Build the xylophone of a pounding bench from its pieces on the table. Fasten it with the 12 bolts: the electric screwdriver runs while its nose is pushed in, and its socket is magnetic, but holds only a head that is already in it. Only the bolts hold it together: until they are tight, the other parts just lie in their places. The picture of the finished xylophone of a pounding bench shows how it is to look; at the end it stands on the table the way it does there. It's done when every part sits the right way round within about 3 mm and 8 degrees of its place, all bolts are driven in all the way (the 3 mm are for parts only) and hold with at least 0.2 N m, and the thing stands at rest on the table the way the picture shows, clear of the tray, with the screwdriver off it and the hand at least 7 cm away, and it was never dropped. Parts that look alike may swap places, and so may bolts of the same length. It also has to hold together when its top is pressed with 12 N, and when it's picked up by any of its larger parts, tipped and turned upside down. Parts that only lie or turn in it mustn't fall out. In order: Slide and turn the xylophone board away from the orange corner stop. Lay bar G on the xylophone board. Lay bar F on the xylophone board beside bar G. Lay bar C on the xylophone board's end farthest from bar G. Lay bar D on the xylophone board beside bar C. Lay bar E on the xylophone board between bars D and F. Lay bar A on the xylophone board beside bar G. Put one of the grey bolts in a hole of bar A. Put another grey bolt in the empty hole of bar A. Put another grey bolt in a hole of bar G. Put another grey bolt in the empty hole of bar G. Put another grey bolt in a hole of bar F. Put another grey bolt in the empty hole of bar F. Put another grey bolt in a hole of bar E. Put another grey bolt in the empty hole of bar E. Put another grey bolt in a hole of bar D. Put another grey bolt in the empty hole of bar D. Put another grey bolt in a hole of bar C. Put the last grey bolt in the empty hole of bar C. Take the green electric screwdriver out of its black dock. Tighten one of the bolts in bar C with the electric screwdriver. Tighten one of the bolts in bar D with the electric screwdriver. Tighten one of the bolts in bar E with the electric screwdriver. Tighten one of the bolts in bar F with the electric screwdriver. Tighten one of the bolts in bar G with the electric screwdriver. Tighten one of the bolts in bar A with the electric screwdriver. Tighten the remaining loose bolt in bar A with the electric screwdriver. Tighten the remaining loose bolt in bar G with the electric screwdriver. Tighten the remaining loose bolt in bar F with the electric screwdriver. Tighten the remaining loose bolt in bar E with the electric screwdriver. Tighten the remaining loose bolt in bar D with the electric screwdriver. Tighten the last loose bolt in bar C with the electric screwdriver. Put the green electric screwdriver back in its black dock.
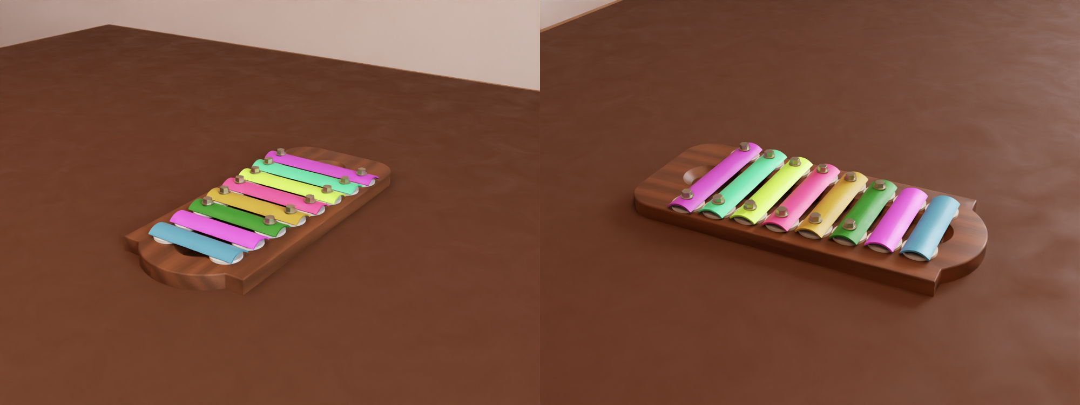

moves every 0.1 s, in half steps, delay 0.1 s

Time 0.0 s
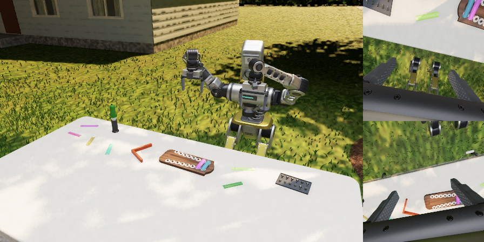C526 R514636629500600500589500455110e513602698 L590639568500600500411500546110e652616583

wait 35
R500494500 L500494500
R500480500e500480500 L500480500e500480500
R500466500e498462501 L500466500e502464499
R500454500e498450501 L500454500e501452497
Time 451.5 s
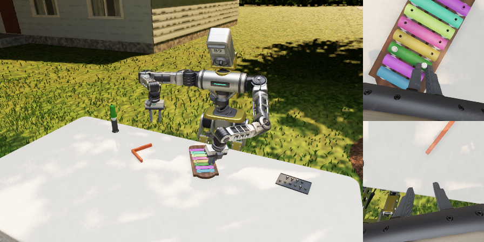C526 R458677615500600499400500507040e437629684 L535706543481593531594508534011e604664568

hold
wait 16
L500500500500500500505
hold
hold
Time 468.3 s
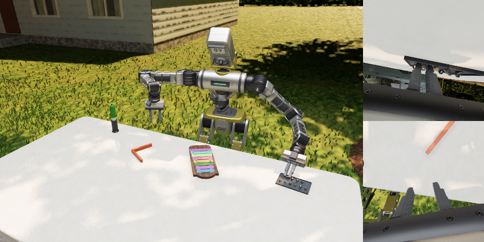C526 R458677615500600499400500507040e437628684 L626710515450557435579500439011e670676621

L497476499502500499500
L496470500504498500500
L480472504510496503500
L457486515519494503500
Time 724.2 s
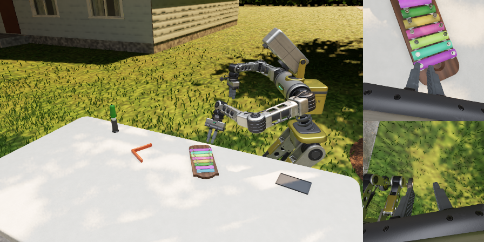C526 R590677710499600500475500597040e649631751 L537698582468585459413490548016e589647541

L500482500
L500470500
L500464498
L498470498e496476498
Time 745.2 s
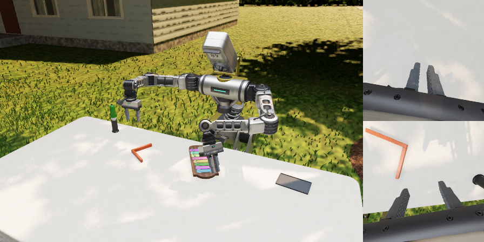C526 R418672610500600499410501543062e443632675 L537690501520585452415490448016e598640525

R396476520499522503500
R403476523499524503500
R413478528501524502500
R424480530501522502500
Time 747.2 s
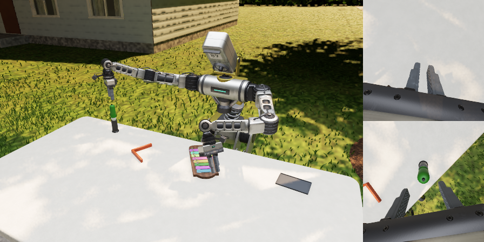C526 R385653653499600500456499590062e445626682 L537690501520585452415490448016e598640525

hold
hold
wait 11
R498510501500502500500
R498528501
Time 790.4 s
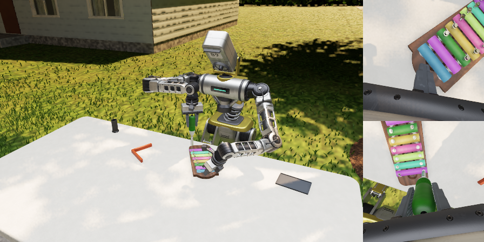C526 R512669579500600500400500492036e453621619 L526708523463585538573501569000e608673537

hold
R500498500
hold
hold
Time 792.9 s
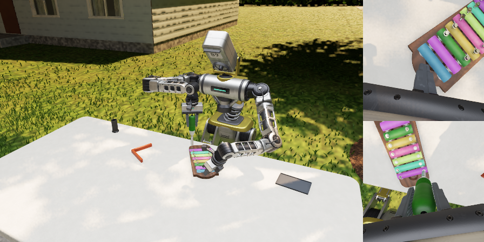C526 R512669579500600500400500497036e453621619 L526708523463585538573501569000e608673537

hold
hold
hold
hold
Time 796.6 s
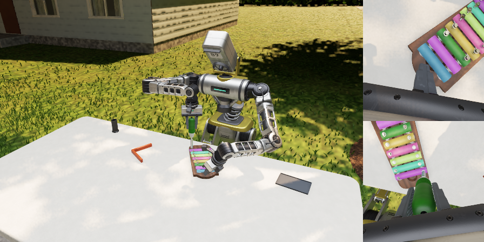C526 R511673579500600500400500497036e452623620 L526708523463585538573501569000e608673537

hold
R500500500
R500502500
R500504500
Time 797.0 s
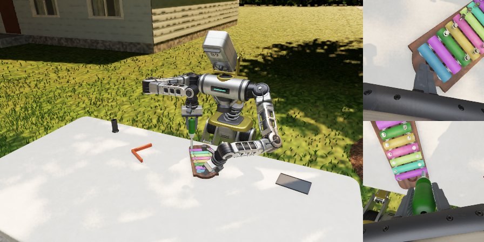C526 R511673579500600500400500497036e452624619 L526708523463585538573501569000e608673537

hold
R502506499
hold
hold
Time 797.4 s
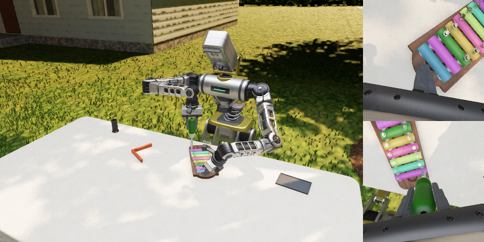C526 R512674579500600500400500497036e452624619 L526708523463585538573501569000e608673537

hold
R500504500500500500500
hold
hold
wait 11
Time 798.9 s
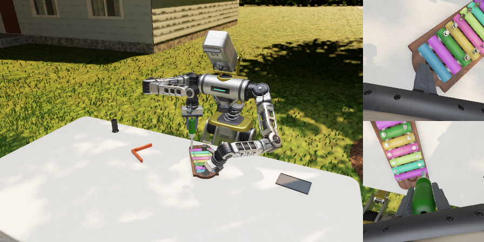C526 R512674579499600500400499497036e452624619 L526708523463585538573501569000e608673537

hold
hold
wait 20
R500502500
R500494500
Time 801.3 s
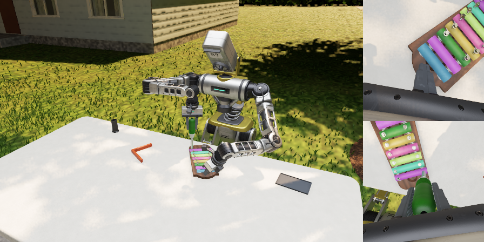C526 R512673579499600500400499497036e452624619 L526708523463585538573501569000e608673537

R500486500
R500478500500496500500
R498476501500486500500
R498486501500468500500
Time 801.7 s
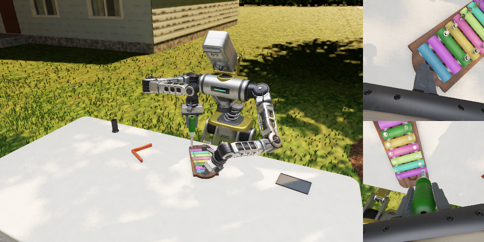C526 R512670580499600500400499492036e452622619 L526708523463585538573501569000e608673537

R499494498500452500500
R499498498500442500500
R500500500500444500500
R501500502500462500500
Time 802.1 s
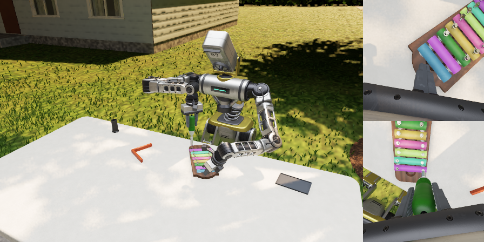C526 R511669580499600500411499454036e452623619 L526708523463585538573501569000e608673537

R502498499500480500500e500494500
R501498497500492500500
hold
hold
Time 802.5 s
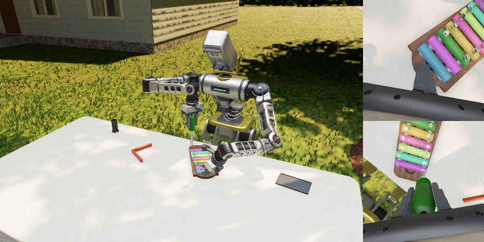C526 R512669579499600500416499446036e452622619 L526708523463585538573501569000e608673537

R500498500
hold
hold
hold
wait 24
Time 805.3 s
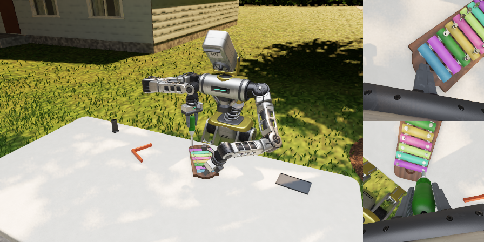C526 R512669580499600500416499446036e452622619 L526708523463585538573501569000e608673537

hold
hold
hold
hold
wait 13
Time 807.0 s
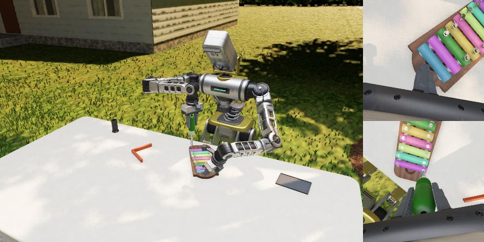C526 R512669580499600500416499446036e452622619 L526708523463585538573501569000e608673537

hold
hold
hold
hold
R500504500
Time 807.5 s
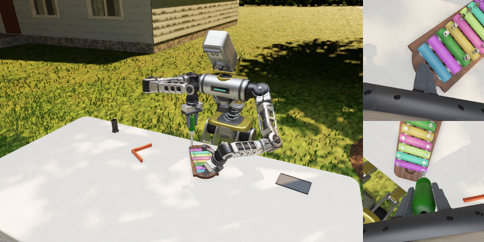C526 R512669580499600500416499446036e452622619 L526708523463585538573501569000e608673537

R502512499
R502514499
R501510497
R501506497
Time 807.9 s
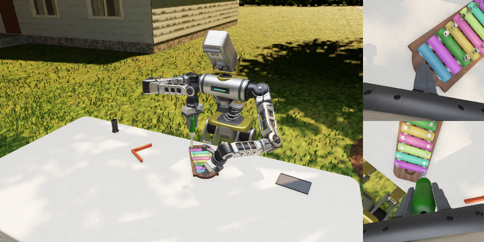C526 R512672579499600500416499446036e452624619 L526708523463585538573501569000e608673537

R501504497
R500504500
hold
R500502500
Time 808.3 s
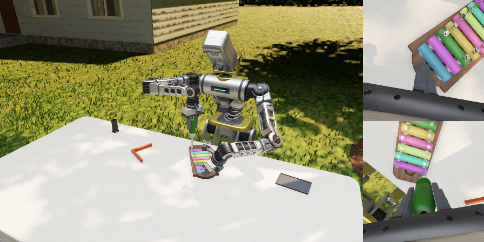C526 R512673579499600500416499446036e452624619 L526708523463585538573501569000e608673537

R499502498
R499502498
hold
R500502500
hold
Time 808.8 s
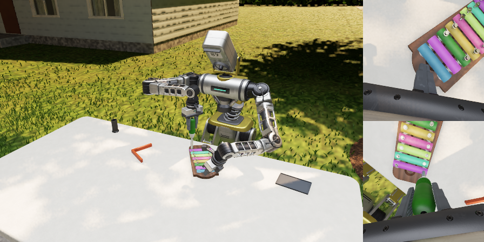C526 R512673579499600500416499446036e452625619 L526708523463585538573501569000e608673537

hold
hold
hold
hold
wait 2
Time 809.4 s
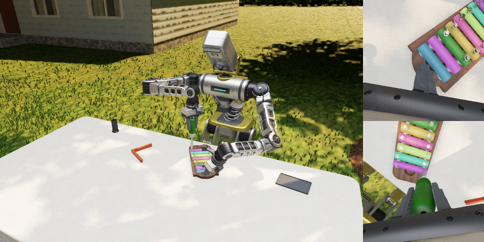C526 R512673579499600500416499446036e452625619 L526708523463585538573501569000e608673537

hold
hold
hold
hold
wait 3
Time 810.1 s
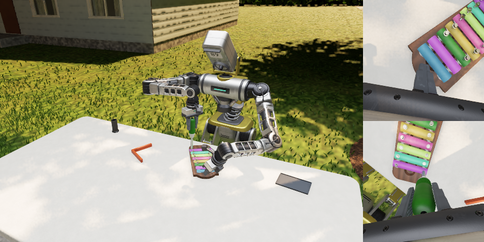C526 R512673579499600500416499446036e452625619 L526708523463585538573501569000e608673537

hold
hold
hold
hold
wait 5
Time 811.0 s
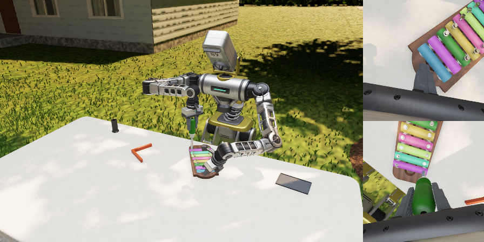C526 R512674579499600500416499446036e452625619 L526708523463585538573501569000e608673537

hold
hold
hold
hold
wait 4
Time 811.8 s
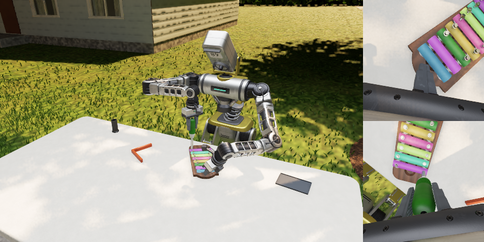C526 R512674579499600500416499446036e452625619 L526708523463585538573501569000e608673537

hold
hold
hold
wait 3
R500492500
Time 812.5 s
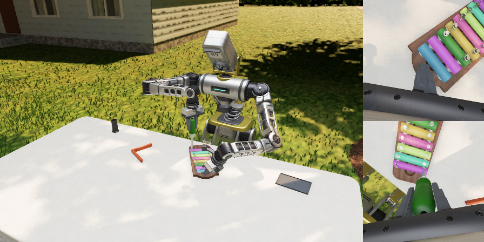C526 R512674579499600500416499446036e452625619 L526708523463585538573501569000e608673537

R498482501
R497476499500504500500
R499476498502514499500
R500484500502532499500
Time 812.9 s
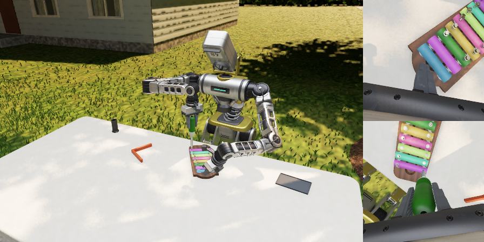C526 R512669579500600500413500450036e452623619 L526708523463585538573501569000e608673537

R498494501500548500500
R497498499500546500500
R499498498500530500500
R499500498500516500500
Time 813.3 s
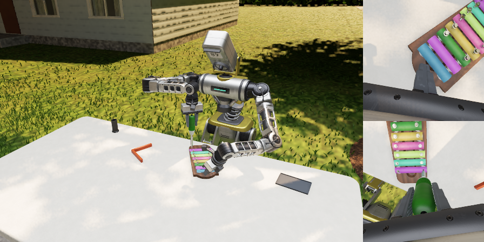C526 R511669579500600500402500479036e452622619 L526708523463585538573501569000e608673537

hold
hold
R500498500
hold
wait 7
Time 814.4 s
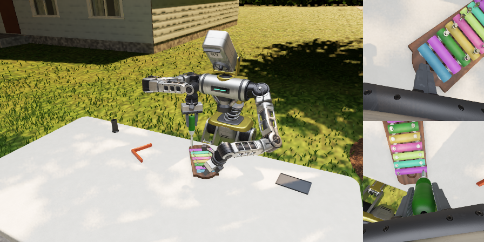C526 R511669580500600500402500481036e452622620 L526708523463585538573501569000e608673537

hold
hold
hold
hold
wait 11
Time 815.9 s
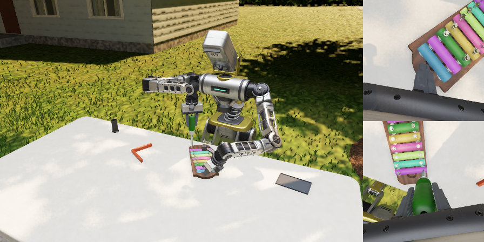C526 R511669580500600500402500481036e452622620 L526708523463585538573501569000e608673537

hold
hold
hold
hold
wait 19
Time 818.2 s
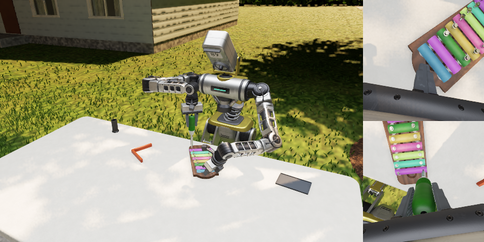C526 R511669580500600500402500481036e452622620 L526708523463585538573501569000e608673537

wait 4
R501500497
R501502497
R501508497
R500512500
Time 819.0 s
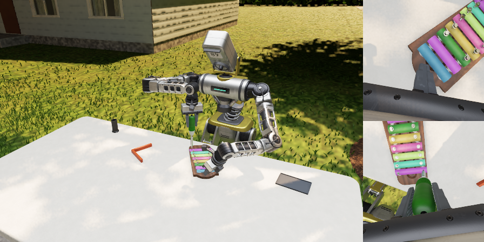C526 R511670579500600500402500481036e452622619 L526708523463585538573501569000e608673537

R500512500
R500508500
R500504500
R499504498
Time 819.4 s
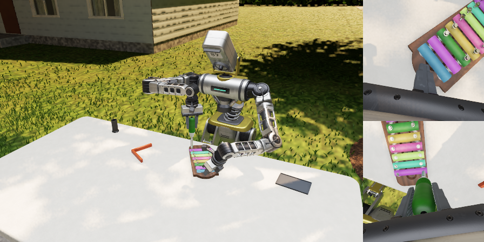C526 R512672579500600500402500481036e452623619 L526708523463585538573501569000e608673537

R499504498
R501502497
R502502499
R500502500
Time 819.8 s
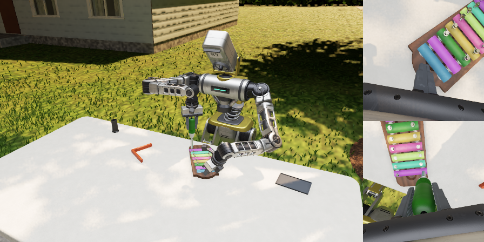C526 R512673579500600500402500481036e452624619 L526708523463585538573501569000e608673537

R500502500
R500502500
hold
hold
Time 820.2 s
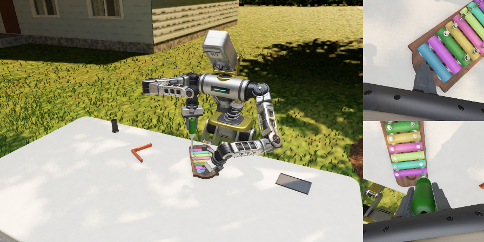C526 R512674579500600500402500481036e452624619 L526708523463585538573501569000e608673537

hold
hold
hold
hold
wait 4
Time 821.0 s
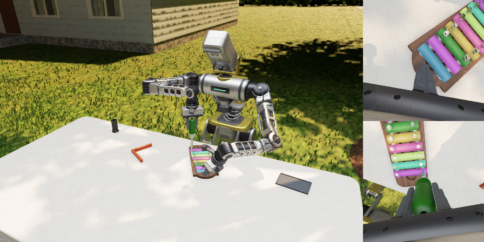C526 R512674579500600500402500481036e452624619 L526708523463585538573501569000e608673537

hold
hold
hold
hold
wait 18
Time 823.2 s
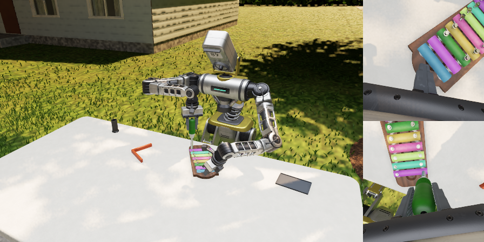C526 R512674579500600500402500481036e452624619 L526708523463585538573501569000e608673537

hold
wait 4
R499500498
hold
R500500500
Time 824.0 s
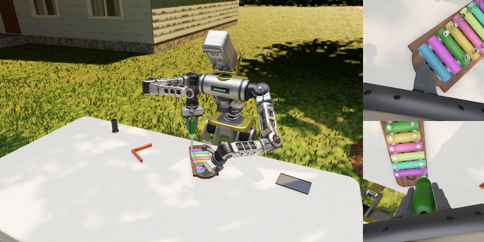C526 R512674579500600500402500481036e452624619 L526708523463585538573501569000e608673537

hold
hold
hold
hold
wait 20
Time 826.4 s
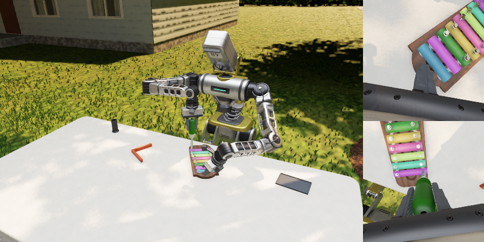C526 R512674579500600500402500481036e452625619 L526708523463585538573501569000e608673537

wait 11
R500500500
R500502500
R500506500
R500508500
R500510500
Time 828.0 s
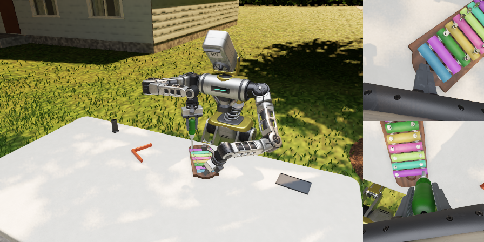C526 R512675579500600500402500481036e452625619 L526708523463585538573501569000e608673537

R499512498
R499512498
R500510500
R502512499
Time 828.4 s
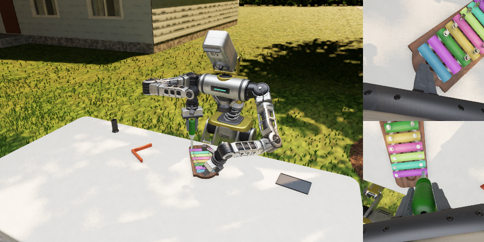C526 R512675579500600500402500481036e452625619 L526708523463585538573501569000e608673537

hold
R500512500
hold
R499512498
